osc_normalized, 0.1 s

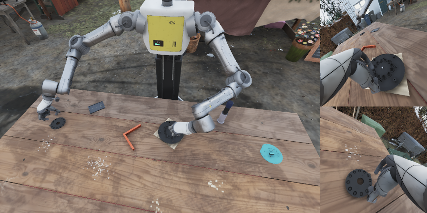R 595 -721 56, 2 2 -100, 76 -65 0, 27, tips 15 21 122, 17 81 123, 7 47 80, -11 44 71. L 589 142 70, -12 -9 -99, -1 100 -9, 18, tips 16 -27 123, 17 -75 124, 6 -47 80, -11 -44 71. Base. Camera 1037 129 870, -62 -12 -78, -17 99 -2

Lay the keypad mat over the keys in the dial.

[0.006, 0.020, -0.005, 0.011, -0.009, -0.110, 0.48, 0.000, 0.000, 0.000, 0.000, 0.000, 0.000, 0.000, 0.000, 0.000, 0.000, 0.000, 0.000, 0.000, 0.000, 0.000, 0.000, 0.000, 0.000, 0.67, 0.000, 0.000, 0.000, 0.000, 0.000, 0.000, 0.000, 0.000, 0.000, 0.000, 0.000, 0.000, 0.000, 0.000, 0.000]
